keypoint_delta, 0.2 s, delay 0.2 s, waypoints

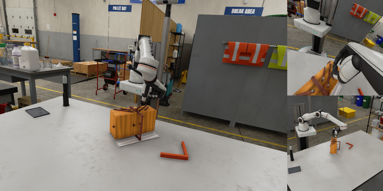R 49 318 909, -16 96 23, 60 -9 80, 0, tips 24 55 155, 26 76 157, 9 62 101, -14 58 90, -30 57 81. Base. Camera 503, 3 30 95, 100 -10 0

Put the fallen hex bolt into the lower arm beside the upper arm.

R452492500508497522524495518t500501499i500498499m500500501r500500500l500499501 B500500500
